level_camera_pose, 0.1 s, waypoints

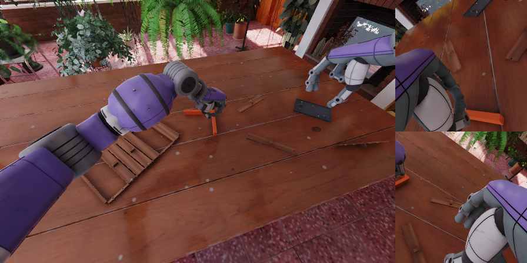R 296 225 305, 0 100 0, -22 0 98, 48, tips 15 15 124, 24 78 125, 6 78 125, -10 40 66. L 61 399 409, 6 100 5, -80 7 -59, 0, tips 18 -41 106, 19 -53 107, 6 -45 62, -10 -43 56. Base. Head -1 50. Camera 478, 0 77 64, 100 0 0
R574556326500600500478500598048t500500500i500500500m500500500r500500500 L515600352506600505420507441000t500500500i500500500m500500500r500500500 B500500500 E500500

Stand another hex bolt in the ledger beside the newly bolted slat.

R574556326500600500478500598047 Lt500497498i500502498r500501500 B466578562 E499500
